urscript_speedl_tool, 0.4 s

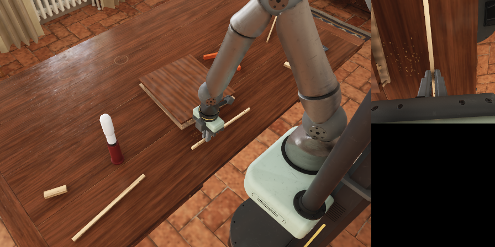R 75 918 692, 0 100 0, 64 0 -77, 6. Base. Camera 963, 0 77 63, 100 0 0

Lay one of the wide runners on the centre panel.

speedl(in_tool([0.022, -0.024, -0.049, 0.00, 0.00, -0.21]), a=5)
rq_move(255)
set_base([0.000, 0.000, 0.000])
